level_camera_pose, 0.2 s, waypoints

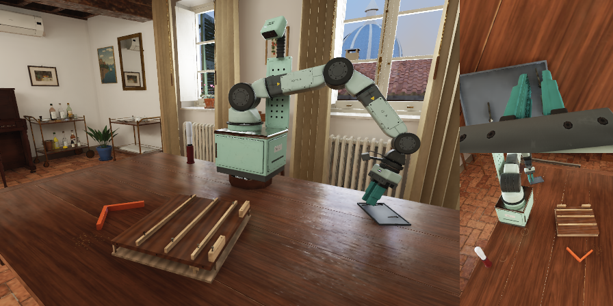R 491 379 809, -41 91 1, 3 0 100, 20. Camera 406, 0 24 97, 100 1 0
R623595452459591501503500600020

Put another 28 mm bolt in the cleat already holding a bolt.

R622595452
